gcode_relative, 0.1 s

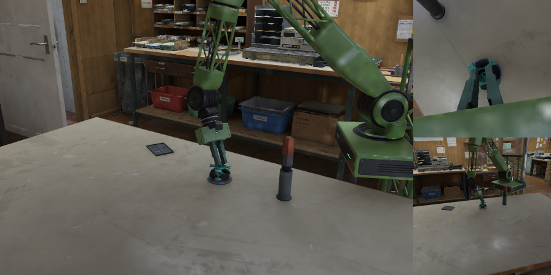R 614 225 56, -31 38 -87, 76 65 1, 15. Base. Camera 509 1395 599, 13 -93 -35, -99 -14 0

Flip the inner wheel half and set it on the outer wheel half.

G91 G1 X0.0 Y0.0 Z0.0 A0.0 B0.0 C0.0 S8.0
